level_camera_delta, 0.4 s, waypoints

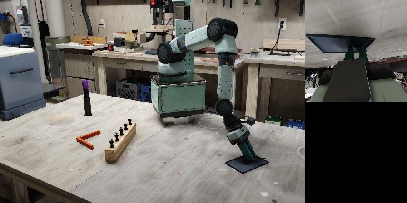R 381 605 1108, 44 83 -34, 60 0 80, 19. Camera 627, -1 31 95, 100 3 0

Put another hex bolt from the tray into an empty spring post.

R501499500500500500481
